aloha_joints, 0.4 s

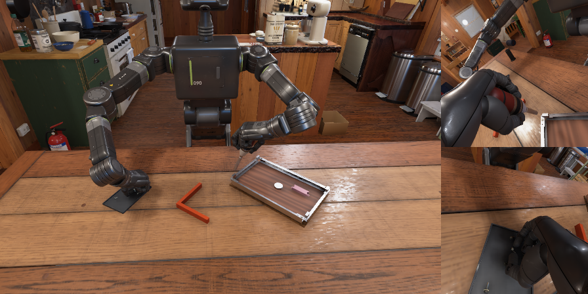R joints 78 33 -93 53 113 -100 -115, 466 -276 0, -15 -17 -97, -75 66 0, 4, tips 17 33 106, 18 61 107, 6 43 74, -10 41 66, -21 39 60. L joints 70 27 -44 69 111 -104 -65, 481 122 193, -24 -20 -95, 34 90 -28, 26, tips 14 -25 124, 24 -64 125, 7 -67 125, -11 -44 56, -22 -42 51. Torso joints 249. Base. Camera 1194 1 658, -84 5 -54, 5 100 0
[1.213, 0.478, -0.767, 1.204, 1.944, -1.823, -1.129, 0.27, 0.014, -0.025, 0.124, 0.024, -0.064, 0.125, 0.007, -0.067, 0.125, -0.011, -0.044, 0.056, -0.022, -0.042, 0.051, 1.363, 0.579, -1.631, 0.932, 1.977, -1.742, -2.011, 0.04, 0.017, 0.033, 0.106, 0.018, 0.061, 0.107, 0.006, 0.043, 0.074, -0.010, 0.041, 0.066, -0.021, 0.039, 0.060, 0.249, 0.000, 0.000, 0.000]

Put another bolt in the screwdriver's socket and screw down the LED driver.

[1.216, 0.475, -0.768, 1.199, 1.944, -1.825, -1.130, 0.11, 0.015, -0.054, 0.113, 0.022, -0.056, 0.123, 0.006, -0.053, 0.119, -0.010, -0.044, 0.056, -0.021, -0.042, 0.051, 1.348, 0.565, -1.630, 0.904, 1.970, -1.735, -2.028, 0.05, 0.018, 0.032, 0.107, 0.018, 0.061, 0.107, 0.006, 0.043, 0.073, -0.010, 0.041, 0.065, -0.021, 0.039, 0.060, 0.249, 0.000, 0.000, 0.000]
